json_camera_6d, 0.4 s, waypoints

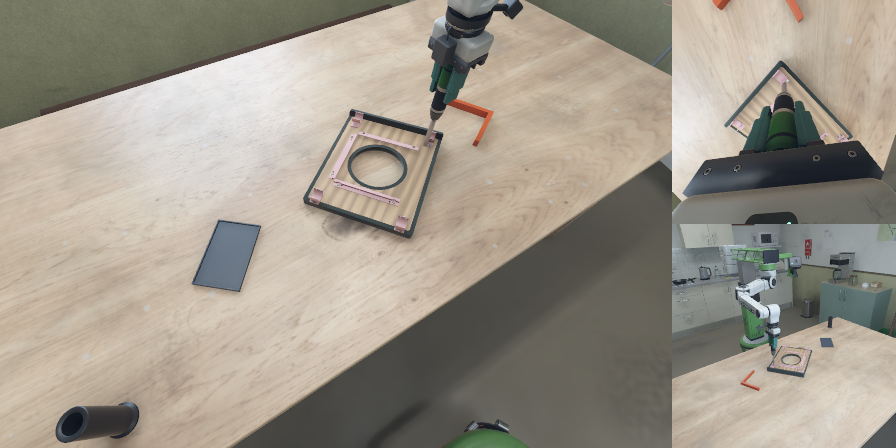R 218 -271 602, 5 44 90, 54 74 -40, 31. Base. Head -31 59. Camera 561, 0 -51 -86
{"arm": {"position": [0.218, -0.271, 0.602], "rotation": [0.839, -0.505, 0.202, 0.542, 0.741, -0.397], "gripper": 0.031}, "base": [0.000, 0.000, 0.000], "head": [-0.546, 1.033]}

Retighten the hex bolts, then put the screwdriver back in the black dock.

{"arm": {"position": [0.218, -0.269, 0.603], "rotation": [0.839, -0.504, 0.204, 0.542, 0.742, -0.395], "gripper": 0.000}, "base": [0.000, 0.000, 0.000], "head": [-0.550, 1.033]}
